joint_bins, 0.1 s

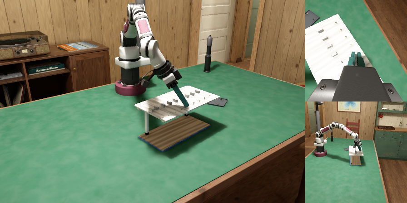R joints 22 53 62 14 77 -120, 551 -87 152, 27 47 -84, 87 -49 0, 6. Camera 1231 -710 570, -75 52 -41, 57 82 0

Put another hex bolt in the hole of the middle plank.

128 128 128 128 128 128 1
